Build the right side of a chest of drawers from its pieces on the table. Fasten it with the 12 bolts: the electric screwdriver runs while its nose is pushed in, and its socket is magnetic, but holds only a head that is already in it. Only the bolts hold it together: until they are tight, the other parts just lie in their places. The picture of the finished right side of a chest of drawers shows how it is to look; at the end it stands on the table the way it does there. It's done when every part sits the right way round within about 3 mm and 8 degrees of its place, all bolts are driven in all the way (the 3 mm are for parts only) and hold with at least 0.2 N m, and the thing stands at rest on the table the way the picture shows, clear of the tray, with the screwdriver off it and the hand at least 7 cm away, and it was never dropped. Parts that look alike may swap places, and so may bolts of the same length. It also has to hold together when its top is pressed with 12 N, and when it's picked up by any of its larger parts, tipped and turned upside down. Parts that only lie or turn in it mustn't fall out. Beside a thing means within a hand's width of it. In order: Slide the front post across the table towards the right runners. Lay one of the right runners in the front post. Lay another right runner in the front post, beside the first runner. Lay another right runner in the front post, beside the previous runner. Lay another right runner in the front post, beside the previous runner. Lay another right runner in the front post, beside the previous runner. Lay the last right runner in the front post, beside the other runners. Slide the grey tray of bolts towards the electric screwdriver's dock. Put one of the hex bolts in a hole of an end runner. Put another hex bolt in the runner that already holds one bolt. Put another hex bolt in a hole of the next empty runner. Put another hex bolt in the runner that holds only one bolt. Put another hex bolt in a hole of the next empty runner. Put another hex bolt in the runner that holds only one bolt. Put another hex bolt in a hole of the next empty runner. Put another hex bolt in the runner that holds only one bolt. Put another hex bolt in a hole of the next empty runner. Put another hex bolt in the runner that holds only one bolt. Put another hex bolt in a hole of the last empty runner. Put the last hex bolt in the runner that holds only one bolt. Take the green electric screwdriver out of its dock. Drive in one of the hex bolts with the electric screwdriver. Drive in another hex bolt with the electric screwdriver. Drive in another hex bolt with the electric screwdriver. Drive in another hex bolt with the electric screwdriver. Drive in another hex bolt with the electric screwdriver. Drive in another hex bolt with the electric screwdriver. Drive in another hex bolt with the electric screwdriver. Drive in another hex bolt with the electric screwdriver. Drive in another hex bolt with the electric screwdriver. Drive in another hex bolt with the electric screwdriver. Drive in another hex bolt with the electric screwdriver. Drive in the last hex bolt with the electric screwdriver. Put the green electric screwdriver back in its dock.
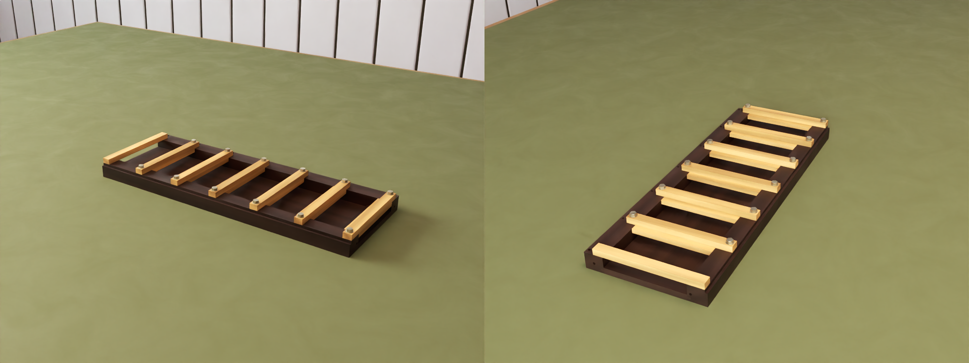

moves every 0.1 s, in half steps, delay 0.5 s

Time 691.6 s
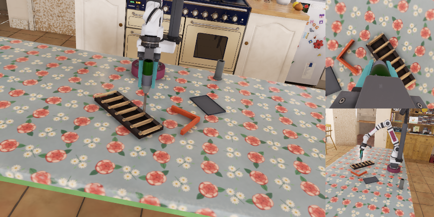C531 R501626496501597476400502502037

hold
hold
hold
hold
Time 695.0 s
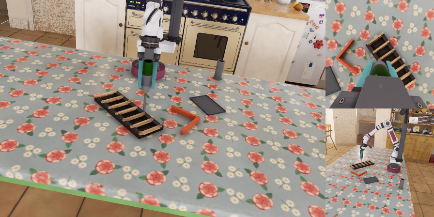C531 R501626496501597476400501502037

hold
hold
hold
hold
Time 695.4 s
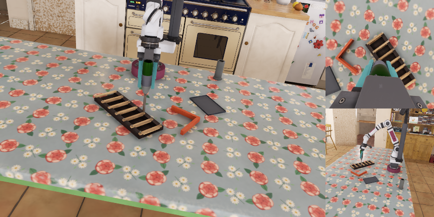C531 R500626497500597476400501502037

hold
hold
hold
hold
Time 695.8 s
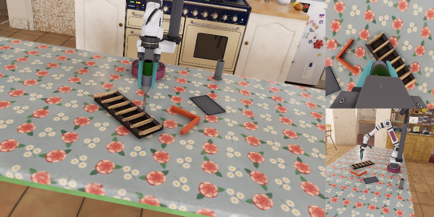C531 R500626497500597476400501502037

hold
hold
hold
hold
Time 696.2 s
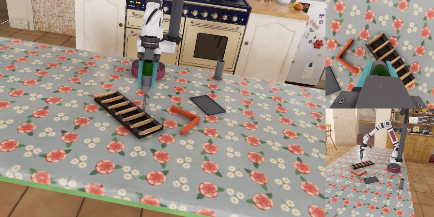C531 R500626497500597476400501502037

hold
hold
hold
hold
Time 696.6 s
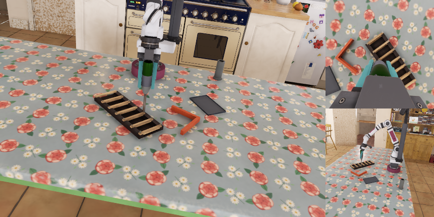C531 R500627497500597476400501502037

hold
R500506500
R500508500
hold
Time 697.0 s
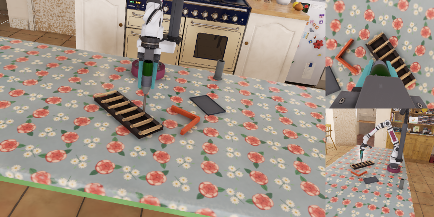C531 R500627497500597476400501502037

hold
hold
R502506501
hold
